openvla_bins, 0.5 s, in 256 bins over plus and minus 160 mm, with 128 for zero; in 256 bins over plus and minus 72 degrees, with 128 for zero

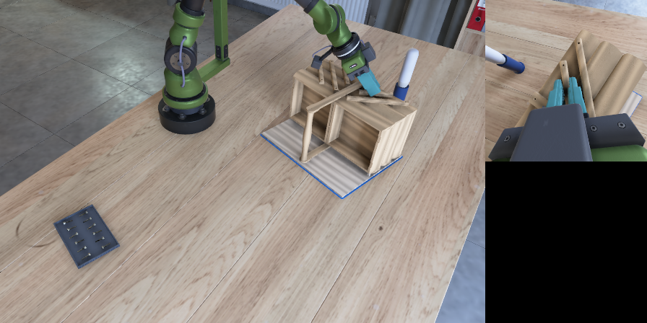R 331 -187 1043, 61 63 47, -15 68 -71, 12. Camera 1533, 1 -72 -69

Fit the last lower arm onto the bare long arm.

128 128 128 128 128 128 73
